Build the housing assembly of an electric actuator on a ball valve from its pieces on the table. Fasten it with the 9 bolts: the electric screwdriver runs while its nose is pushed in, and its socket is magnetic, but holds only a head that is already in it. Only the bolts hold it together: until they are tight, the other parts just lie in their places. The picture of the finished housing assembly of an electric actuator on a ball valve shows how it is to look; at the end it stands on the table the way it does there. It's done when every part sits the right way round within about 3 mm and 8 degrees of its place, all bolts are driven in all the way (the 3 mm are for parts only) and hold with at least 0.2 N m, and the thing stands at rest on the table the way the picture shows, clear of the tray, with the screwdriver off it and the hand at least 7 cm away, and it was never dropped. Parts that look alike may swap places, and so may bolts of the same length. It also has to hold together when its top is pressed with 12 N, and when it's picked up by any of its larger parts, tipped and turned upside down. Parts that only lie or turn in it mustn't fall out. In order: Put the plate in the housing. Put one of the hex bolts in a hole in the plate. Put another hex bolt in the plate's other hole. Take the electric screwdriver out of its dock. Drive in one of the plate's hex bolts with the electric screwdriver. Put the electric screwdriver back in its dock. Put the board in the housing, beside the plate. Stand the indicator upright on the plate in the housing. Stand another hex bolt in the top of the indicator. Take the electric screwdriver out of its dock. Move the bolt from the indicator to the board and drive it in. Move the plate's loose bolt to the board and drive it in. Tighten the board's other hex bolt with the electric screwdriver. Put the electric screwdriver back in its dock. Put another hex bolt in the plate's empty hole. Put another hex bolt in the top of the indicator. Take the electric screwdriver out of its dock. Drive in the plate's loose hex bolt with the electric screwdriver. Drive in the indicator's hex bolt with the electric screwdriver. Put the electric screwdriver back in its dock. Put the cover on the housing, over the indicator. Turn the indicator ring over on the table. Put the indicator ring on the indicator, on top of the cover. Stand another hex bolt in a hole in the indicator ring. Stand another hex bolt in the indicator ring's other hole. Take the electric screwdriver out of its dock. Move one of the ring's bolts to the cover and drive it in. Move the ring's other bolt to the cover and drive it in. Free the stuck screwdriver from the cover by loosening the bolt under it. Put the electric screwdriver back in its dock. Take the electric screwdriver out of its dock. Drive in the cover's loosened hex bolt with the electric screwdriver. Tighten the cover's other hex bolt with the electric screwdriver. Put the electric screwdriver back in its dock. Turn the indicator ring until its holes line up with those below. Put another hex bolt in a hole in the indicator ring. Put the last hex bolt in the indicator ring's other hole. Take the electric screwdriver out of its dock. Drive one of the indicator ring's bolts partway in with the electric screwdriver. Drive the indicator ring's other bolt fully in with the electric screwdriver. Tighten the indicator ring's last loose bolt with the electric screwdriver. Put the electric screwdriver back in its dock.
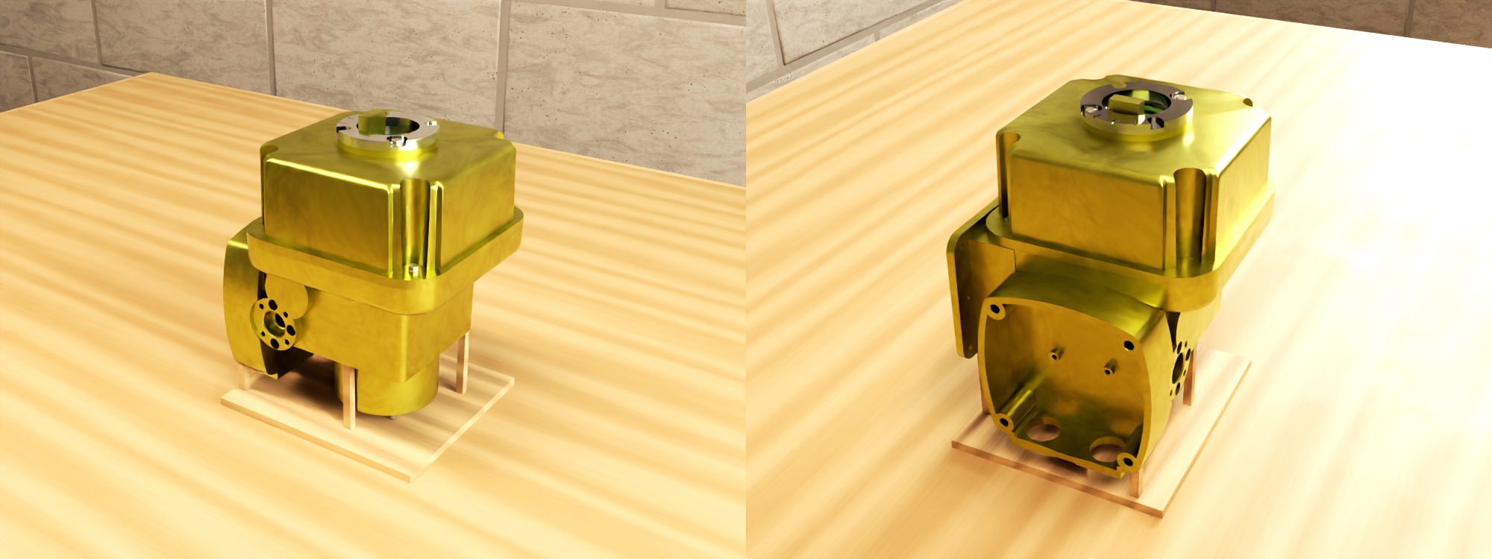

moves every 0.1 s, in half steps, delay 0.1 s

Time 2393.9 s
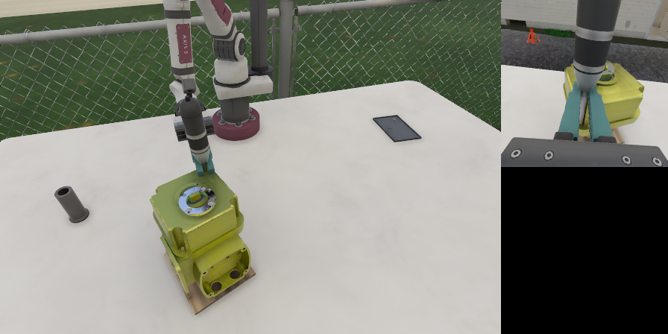C541 R476590350527524407404502473010

hold
hold
hold
hold
hold
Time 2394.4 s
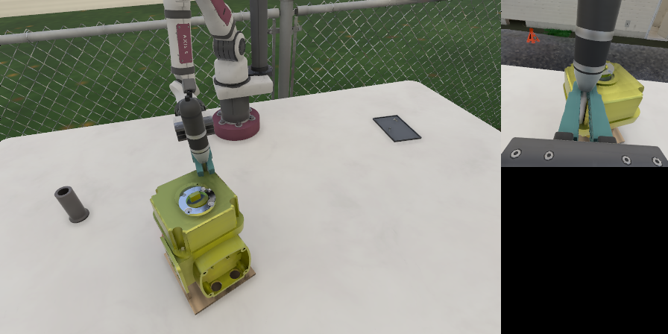C541 R476590350527524407404502473010

hold
hold
hold
R501510502
hold
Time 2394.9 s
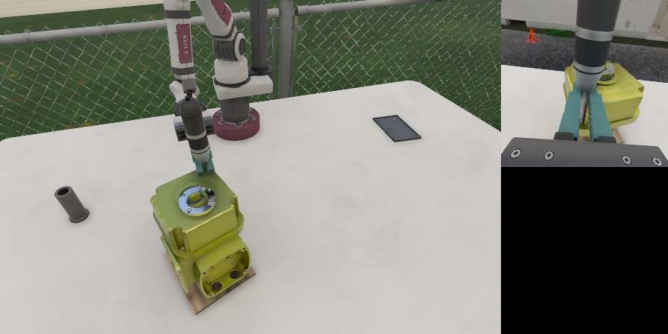C541 R476590350527524407404502473010

R502510504
hold
hold
hold
hold
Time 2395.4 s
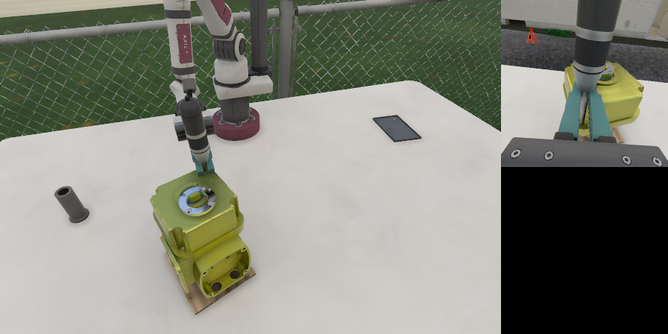C541 R476590351527524407404502473010

hold
hold
hold
hold
hold
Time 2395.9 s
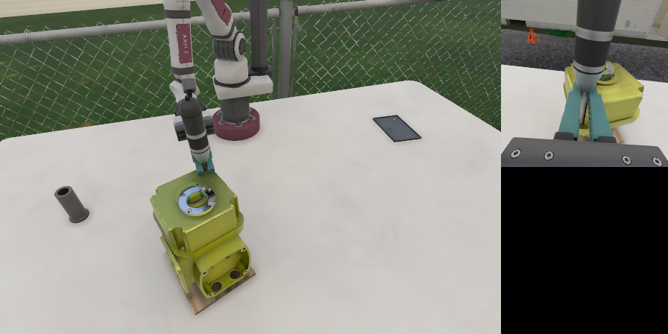C541 R476590351527524407404502473010

hold
hold
hold
hold
R502510504
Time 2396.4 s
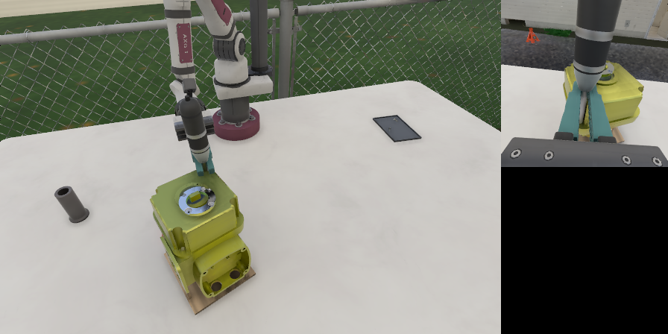C541 R476590351527524407404502473010

R500510504
hold
R500508504
R501508506
hold
